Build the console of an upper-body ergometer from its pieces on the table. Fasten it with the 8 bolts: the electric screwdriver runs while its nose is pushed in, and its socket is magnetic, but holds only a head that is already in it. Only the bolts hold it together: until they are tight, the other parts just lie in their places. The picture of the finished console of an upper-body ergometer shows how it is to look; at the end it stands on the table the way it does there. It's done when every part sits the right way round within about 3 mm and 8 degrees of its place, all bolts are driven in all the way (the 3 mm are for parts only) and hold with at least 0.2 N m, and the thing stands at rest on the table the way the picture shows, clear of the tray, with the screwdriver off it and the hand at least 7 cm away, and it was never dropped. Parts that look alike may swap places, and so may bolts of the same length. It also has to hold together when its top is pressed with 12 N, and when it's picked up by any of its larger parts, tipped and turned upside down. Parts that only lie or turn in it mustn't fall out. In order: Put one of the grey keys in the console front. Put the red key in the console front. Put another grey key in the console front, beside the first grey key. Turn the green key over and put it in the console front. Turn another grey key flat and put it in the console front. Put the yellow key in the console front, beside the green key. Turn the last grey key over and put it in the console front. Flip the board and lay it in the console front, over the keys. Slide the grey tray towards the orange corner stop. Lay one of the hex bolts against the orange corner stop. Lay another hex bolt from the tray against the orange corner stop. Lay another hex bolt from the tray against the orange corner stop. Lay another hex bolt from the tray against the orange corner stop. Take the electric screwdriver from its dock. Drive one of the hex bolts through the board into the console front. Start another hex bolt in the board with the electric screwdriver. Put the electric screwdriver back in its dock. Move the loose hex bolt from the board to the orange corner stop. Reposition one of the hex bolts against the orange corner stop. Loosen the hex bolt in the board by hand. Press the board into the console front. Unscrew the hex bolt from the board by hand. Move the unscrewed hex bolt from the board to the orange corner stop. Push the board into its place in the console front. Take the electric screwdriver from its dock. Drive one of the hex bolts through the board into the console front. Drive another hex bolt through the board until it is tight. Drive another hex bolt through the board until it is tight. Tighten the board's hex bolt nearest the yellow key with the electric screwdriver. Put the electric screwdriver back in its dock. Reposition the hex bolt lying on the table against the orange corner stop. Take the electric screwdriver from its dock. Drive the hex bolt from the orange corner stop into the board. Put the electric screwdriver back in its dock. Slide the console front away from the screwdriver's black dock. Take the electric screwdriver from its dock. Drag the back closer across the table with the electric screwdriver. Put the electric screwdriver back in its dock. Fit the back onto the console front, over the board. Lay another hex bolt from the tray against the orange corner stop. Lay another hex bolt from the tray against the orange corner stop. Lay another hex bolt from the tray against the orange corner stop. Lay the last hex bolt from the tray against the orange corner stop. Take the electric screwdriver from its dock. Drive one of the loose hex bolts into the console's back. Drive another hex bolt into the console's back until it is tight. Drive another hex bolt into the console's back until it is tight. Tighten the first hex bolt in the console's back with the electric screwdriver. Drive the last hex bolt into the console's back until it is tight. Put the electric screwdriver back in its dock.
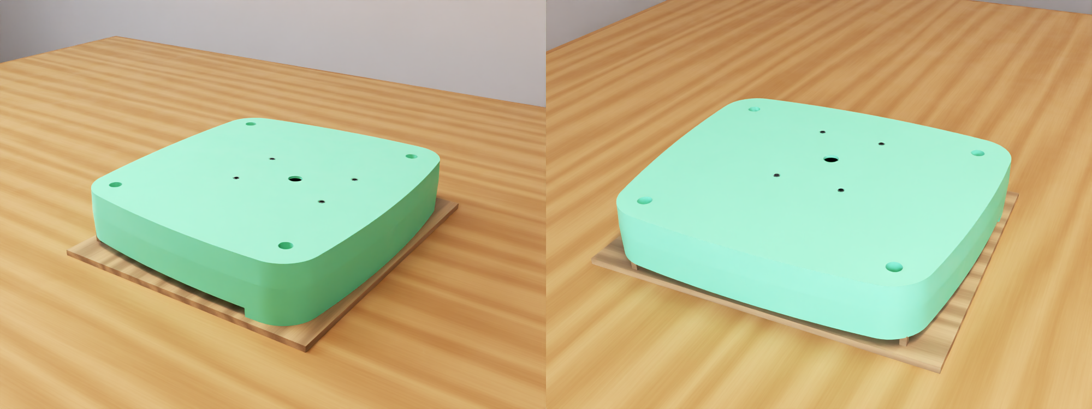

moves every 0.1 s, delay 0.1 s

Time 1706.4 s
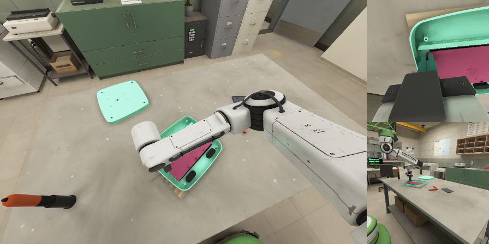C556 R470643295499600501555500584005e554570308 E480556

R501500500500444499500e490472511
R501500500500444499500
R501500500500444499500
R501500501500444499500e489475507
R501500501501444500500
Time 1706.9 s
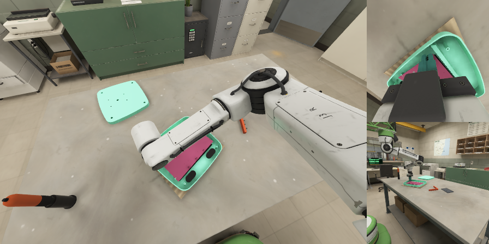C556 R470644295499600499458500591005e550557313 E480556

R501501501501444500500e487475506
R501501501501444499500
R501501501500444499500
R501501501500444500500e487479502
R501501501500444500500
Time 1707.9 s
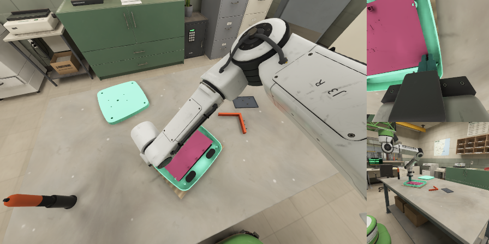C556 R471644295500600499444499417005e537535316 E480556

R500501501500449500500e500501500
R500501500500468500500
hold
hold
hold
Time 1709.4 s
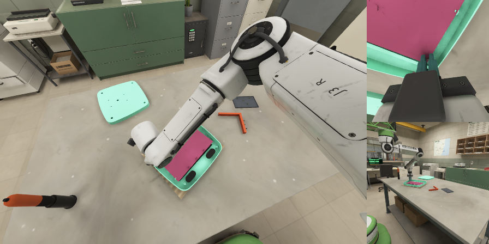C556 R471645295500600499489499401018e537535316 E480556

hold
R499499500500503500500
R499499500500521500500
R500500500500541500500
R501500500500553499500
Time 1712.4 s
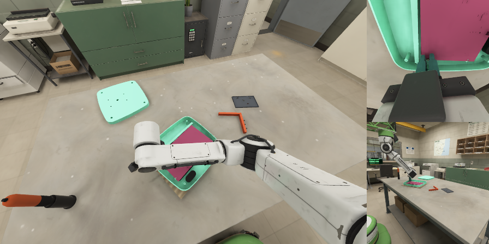C556 R471644296500600500582500442011e555598286 E480556

hold
R500500500500500500500
R500500499500500500489
hold
hold
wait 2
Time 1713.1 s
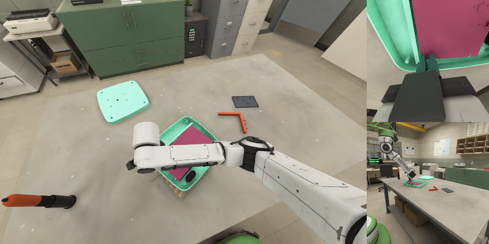C556 R471644295500600500580500440006e554599286 E480556

hold
R500500500500497500500
R500500500500480500500
R500500500500459500500e504480521
R500500500500447500500
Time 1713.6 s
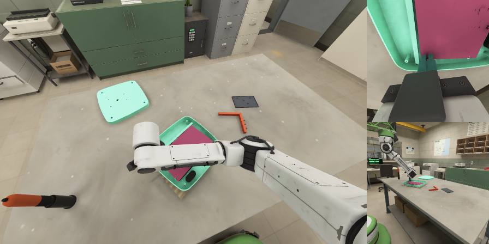C556 R470644296500600500586500449005e555598287 E480556

R500500500500444500500e503472526
R500500500500444500500
R500500500500444500500e500471523
R500500500500444499500
R500500500500444499500
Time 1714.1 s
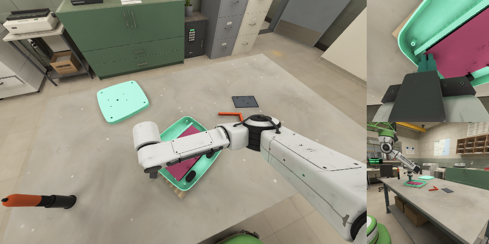C556 R470643296499600501585501553005e556580302 E480556

R501500500500445499500e495471518
R501500500500445499500
R501500500500444499500
R501500500500444499500e491472513
R501500500500444499500
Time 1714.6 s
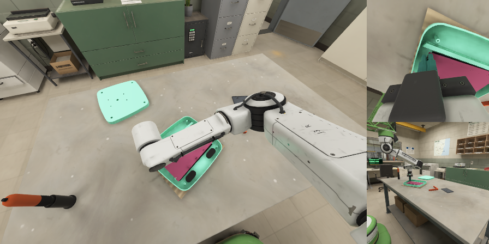C556 R470643295499600500501500600005e554566310 E480556

R501500500500444499500
R501501500500444499500e489474509
R501501501501444499500
R501501501501444500500
R501501501501444500500e488476506
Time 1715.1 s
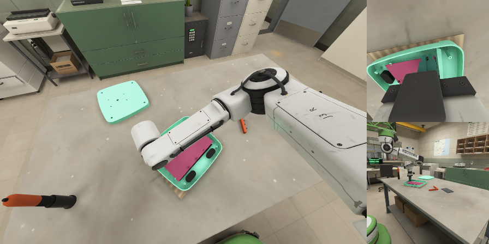C556 R470644295499600499422500563005e549556314 E480556

R500501501501444500500
R500501501501444499500
R500501501500444500500
R500501501500444500500e486478502
R500501501500444500500
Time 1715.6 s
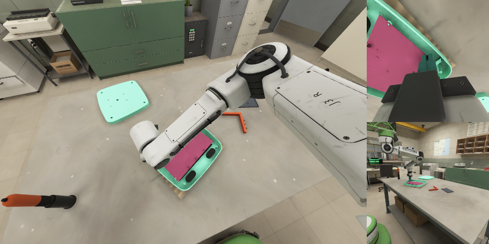C556 R470643295499600499409499458005e542541316 E480556

R500501501500444500500
R500501501500444500500e485481499
R500501501501447500500
R500501501501464499500
R500501500500485499500
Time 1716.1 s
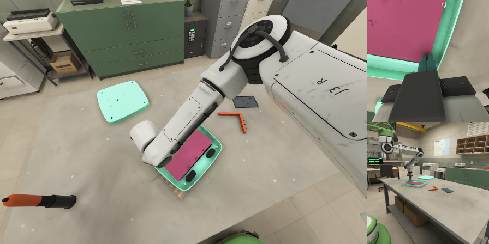C556 R471644295499600499475499403005e537533316 E480556

hold
hold
hold
hold
hold
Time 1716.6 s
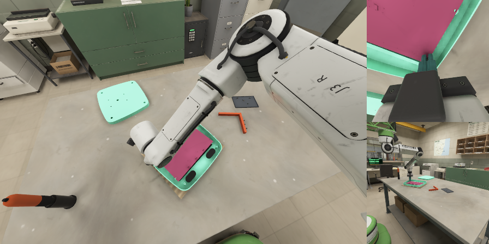C556 R471644295500600499489499401005e535532316 E480556

hold
hold
hold
hold
R500500500
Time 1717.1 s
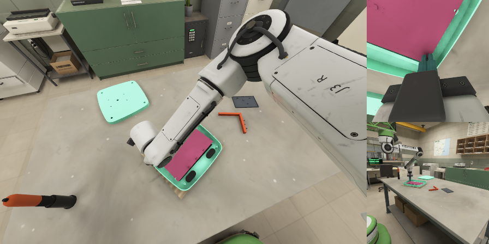C556 R471644295500600499488499401005e535532316 E480556

hold
R500499500
hold
R500498500
R500500500500500500500
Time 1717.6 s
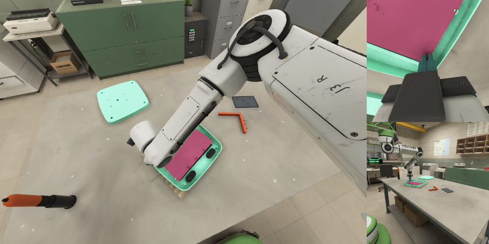C556 R471644295500600499488499401005e536532316 E480556

hold
hold
hold
hold
hold
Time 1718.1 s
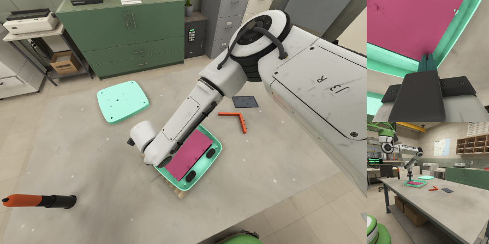C556 R471644295500600499488499401005e536532316 E480556

hold
hold
hold
hold
hold
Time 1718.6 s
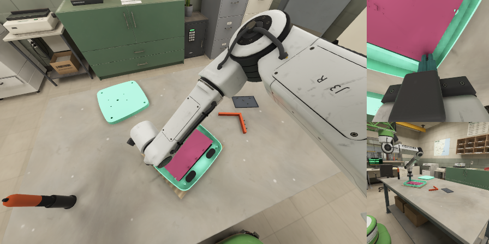C556 R471644295500600499488499401005e536532316 E480556

hold
hold
R500501500
hold
hold
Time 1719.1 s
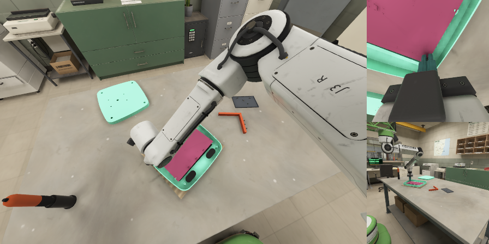C556 R471644295500600499488499401005e536532316 E480556

hold
hold
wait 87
R500501500500500500515
R500501500500500500506
hold
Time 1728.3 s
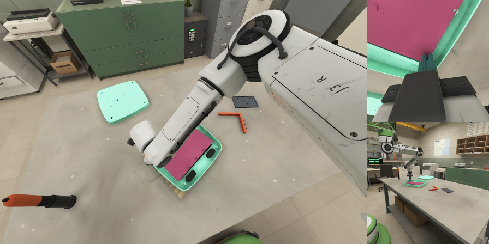C556 R471644295500600499488499401005e536532316 E480556

hold
R500501500500501500500
R500499500500514500500
R500499500500531500500
R500499499500542500500
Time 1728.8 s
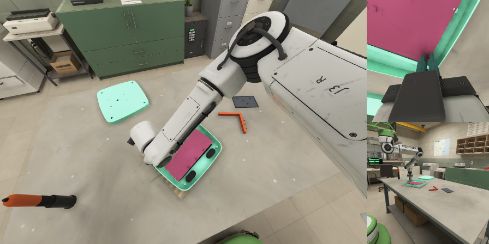C556 R471644295500600499481499402011e536533316 E480556

R500500499500545500500e510515500
R500500500501545500500
R500500501501545500500
R500500500500544500500
R500499500500544500500e509515499
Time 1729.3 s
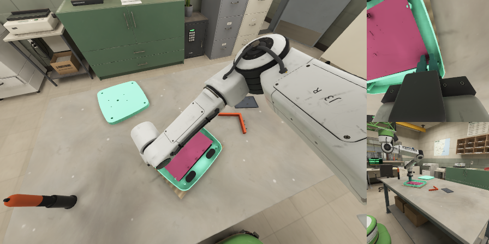C556 R471644293500600500413500450011e544544314 E480556

R500499499500545500500
R500500499500545500500
R500500500500544500500e509517497
R500500500500544500500
R500500500500545500500
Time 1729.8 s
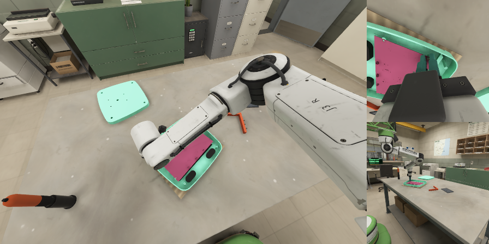C556 R470644295499600500404500528011e548552314 E480556

R500500500500545500500e508519495
R500500500500544500500
R500500500500544500500
R500500499500545500500e507519493
R500500500500545500500
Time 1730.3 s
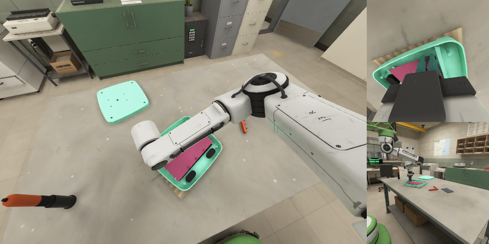C556 R470643295499600500447500585011e552560312 E480556

R500500500500545500500
R500500500500544500500
R500500500500544500500e504519490
R501500500500545500500
R500500500500545500500
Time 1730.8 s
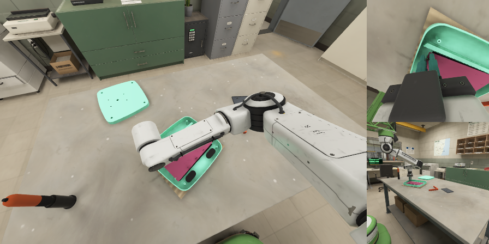C556 R470644296499600500532500595011e555573306 E480556

R500500499500544500500e502522487
R499500500500544500500
R500500500500543500500
R500500499500530500500
R500499500500513500500
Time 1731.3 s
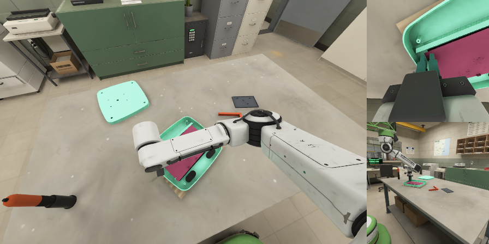C556 R470644296499600500589501545011e556585299 E480556

hold
R500500500
R500500499500500500489e499497503
hold
hold
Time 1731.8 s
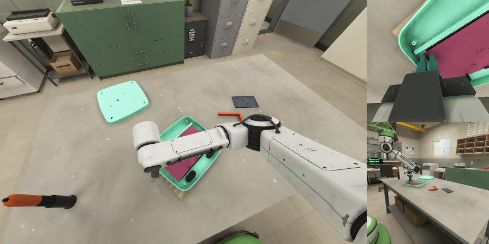C556 R470644296500600500592500539011e556584299 E480556

hold
hold
hold
R500500500500499500500
R500500500500485500500
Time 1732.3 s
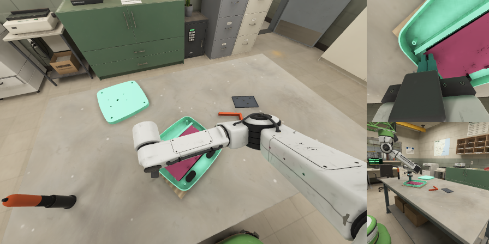C556 R470644295500600500592501539006e556584299 E480556

R500500500500468500500
R500500500500458500500e497478514
R500500500500456500500
R500500500500456500500
R500500500500456500500e496478513
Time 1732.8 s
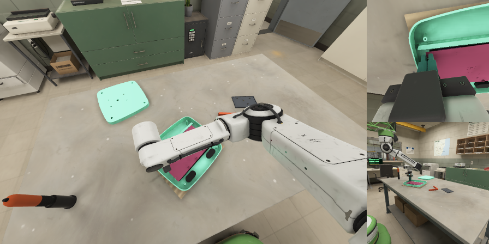C556 R470644295500600500552501585006e555575305 E480556

R500500500500455500500
R500500500500455500500
R500500500500455500500e493478510
R500500500501456500500
R500500500501456500500
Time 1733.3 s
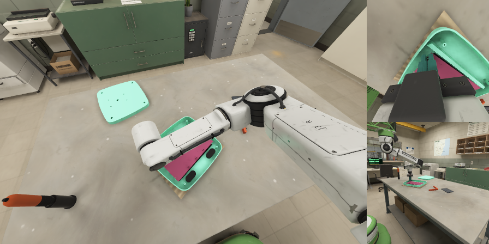C556 R470644295499600499474500597006e552563311 E480556

R501500500500455500500e492479508
R501500500500455500500
R500500500500456500500
R500500500500456499500e489480505
R500500500500455500500
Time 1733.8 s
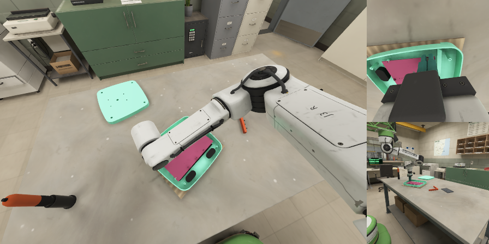C556 R470643295499600499413500549006e548552314 E480556

R500500500500455500500
R500500500500455500500e490481503
R500500500500455500500
R500500500500456500500
R500500500500456500500e489483502
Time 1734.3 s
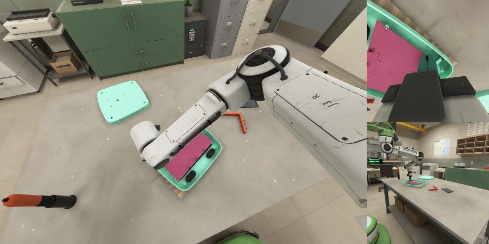C556 R470644295500600500404500471006e543544316 E480556

R500500500500455500500
R500500500500455500500
R500500499500455500500e488484499
R500500500500455500500
R500500500499457499500e495495500
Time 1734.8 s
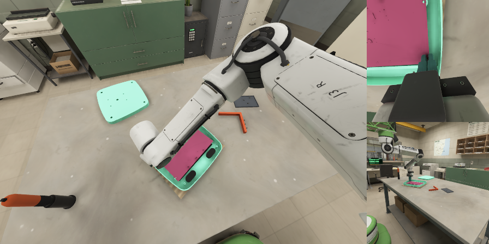C556 R470643295500600500448500415006e538536316 E480556

R500500500500470499500
R500500500500487500500e503505500
hold
hold
hold
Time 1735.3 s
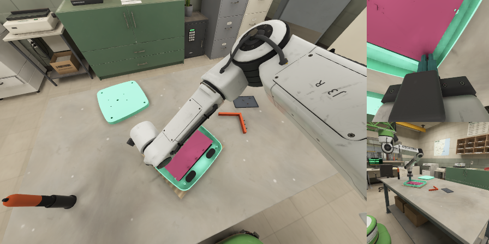C556 R471644295500600500489500401006e538536316 E480556

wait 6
R500500500500500500515
R500500500500500500505
hold
hold
hold
hold
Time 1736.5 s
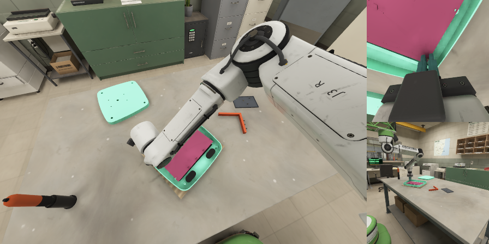C556 R471644295500600500489500401011e538536316 E480556

hold
R500499499500512500500
R500500500500529500500
R500500500500540500500
R501500500500544500500
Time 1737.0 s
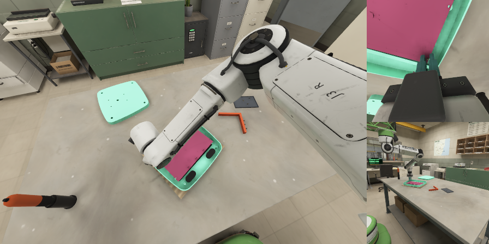C556 R470644295500600500463500407011e541540316 E480556

R500499500500545500500e509515499
R500500500500545500500
R500500500500544500500
R501500500500544500500
R500500500500545500500e508516497
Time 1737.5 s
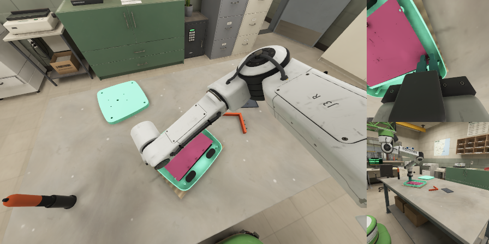C556 R471644295500600499411499455011e545547315 E480556

R500500499500545500500
R500500500500545500500
R500500500500544500500
R500500500500544500500
R500499500500545500500e506518494
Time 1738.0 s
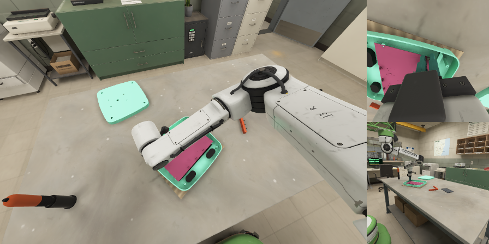C556 R470644295499600500408499540011e551559312 E480556

R500499500500545499500
R500500500500544500500
R500501500500544500500
R500500500500545500500e505520491
R500500499500545500500
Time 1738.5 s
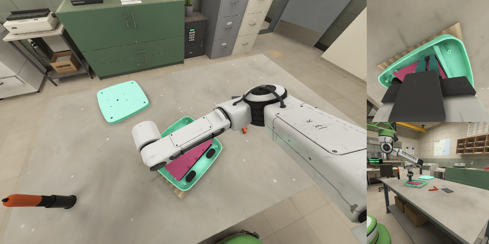C556 R470644295499600500458500591011e554567309 E480556

R501500499500544500500
R500500500500544500500
R500500500500545500500e502520487
R500500500500545500500
R500499500500545500500
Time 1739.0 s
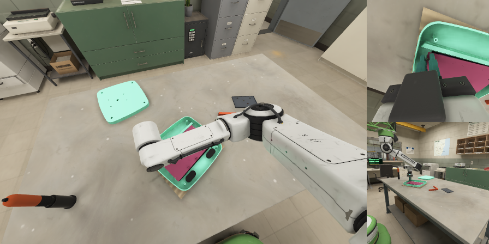C556 R470644295499600500537500593011e556578303 E480556

R500500499500544500500
R499500499500544500500e498521484
R499500500500533500500
R500499500500516500500
hold
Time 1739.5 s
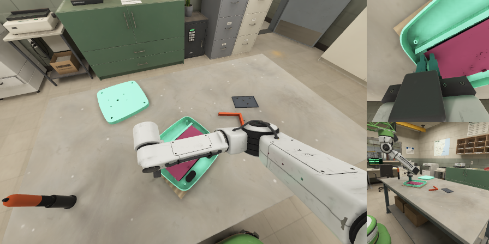C556 R470644296499600500591501541011e556590295 E480556

hold
R500500500500500500489
hold
hold
hold
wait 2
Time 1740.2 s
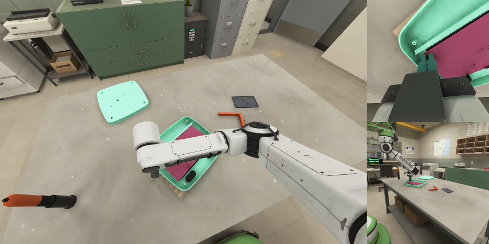C556 R470644296499600500592501539006e556590295 E480556

hold
R500499500500489500500
R500499500500471500500
R500499500500459500500e499478518
R500500500501456500500
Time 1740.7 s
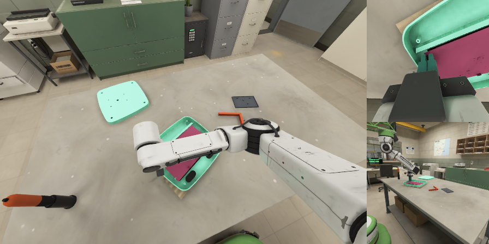C556 R470644295499600500573501568006e556585299 E480556

R500500500501456500500
R501500500500455500500e497476515
R501500500500455499500
R501500500500456499500
R501500500500456500500
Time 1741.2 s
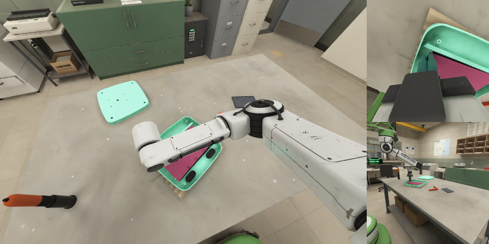C556 R470644295499600500502500600006e555573306 E480556

R501500500500455500500e494477512
R501500500500455499500
R501500500500455499500
R501500500500456500500
R501500500501456500500e491478508
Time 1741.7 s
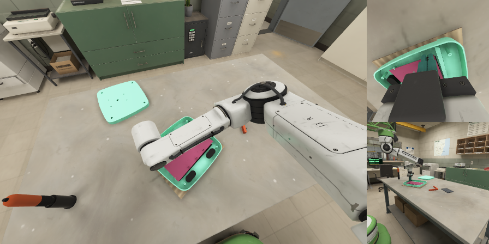C556 R470644295499600499435500576006e553564310 E480556

R501500500501455500500
R501500500501455499500
R501500500500456499500
R500500500500456499500
R500500500500455500500e490480505
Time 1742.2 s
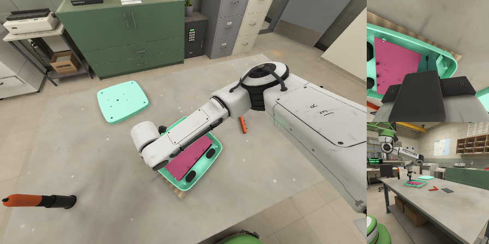C556 R470644295500600499400500506006e548554314 E480556

R500500501500455500500
R500500501500455500500
R500500500500455500500
R500500500500456500500e489481501
R500500500500456500500
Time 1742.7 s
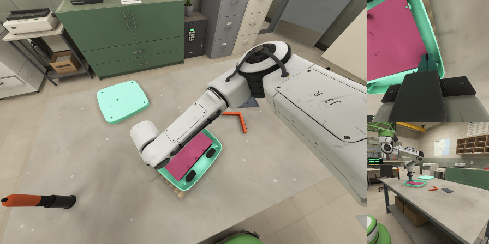C556 R471643295500600500427499432006e544544316 E480556

R500500500500455500500
R500500500500455499500
R499500500500466499500
hold
R499500500500496500500
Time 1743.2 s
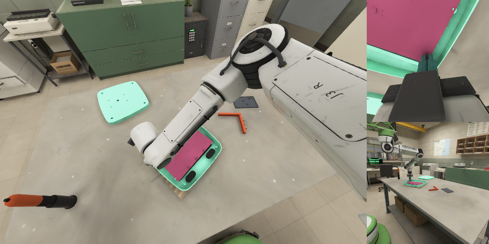C556 R471644293500600500488500401006e539537314 E480556

hold
hold
hold
hold
hold
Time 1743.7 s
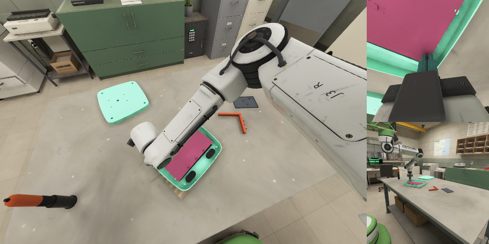C556 R471644293500600500490500401006e539537314 E480556

hold
hold
hold
hold
R499499500
